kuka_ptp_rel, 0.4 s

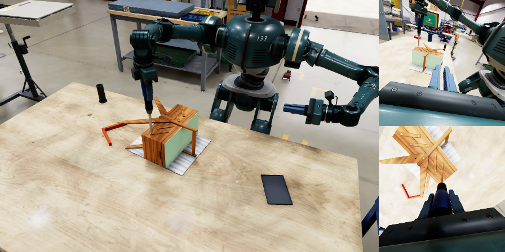R joints 107 22 -95 44 -80 102 -123, 611 -235 348, 0 1 -100, 56 83 0, 35. L joints 39 79 -46 100 -16 71 -92, 396 249 305, 0 -99 -13, -100 0 0, 9. Torso joints 393. Base. Camera 1315 269 860, -72 -34 -61, -43 90 1

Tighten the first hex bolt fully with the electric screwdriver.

R: PTP_REL {A1 -0.83, A2 0.52, A3 -0.30, A4 1.51, A5 -0.37, A6 -0.78, A7 1.27}
R: GRIP(1.1)
L: PTP_REL {A1 0.04, A2 -0.05, A3 -0.01, A4 -0.01, A5 -0.05, A6 -0.02, A7 0.06}
L: GRIP(9.6)
